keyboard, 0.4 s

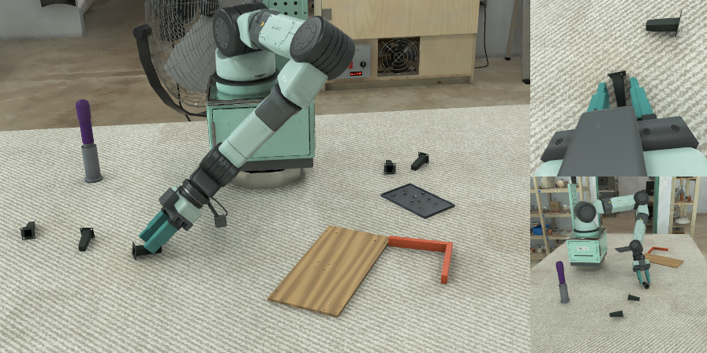R -282 810 1435, -72 64 -28, -36 0 93, 36. Camera 840, -2 42 91, 100 4 0

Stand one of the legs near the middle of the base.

> f6 w1 x6
